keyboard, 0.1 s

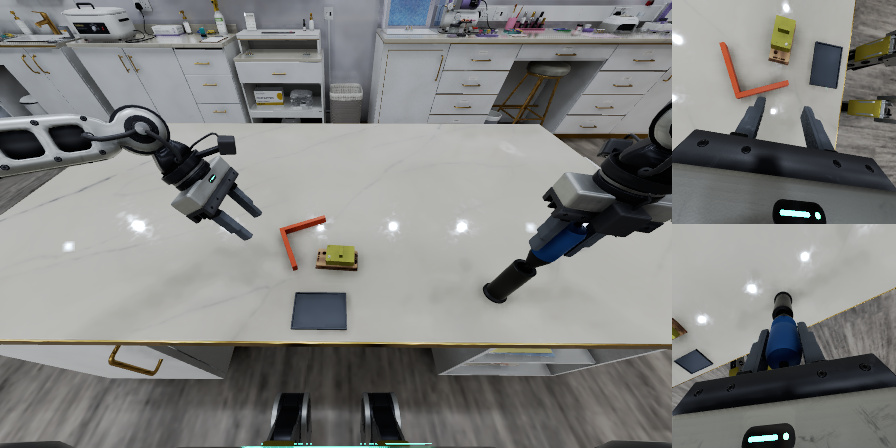R 362 300 223, 0 100 0, 97 0 -26, 37. L -172 328 300, 50 87 -4, -7 0 -100, 51. Base. Head 0 48. Camera 1243, 0 74 67, 100 0 0

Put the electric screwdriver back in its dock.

R> f1 x10
